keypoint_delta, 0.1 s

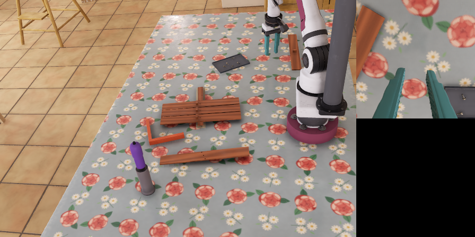R 280 884 1446, -3 100 5, -96 -1 -28, 32. Camera 959, -9 64 77, 99 14 0

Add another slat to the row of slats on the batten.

R545501532506499494503501512
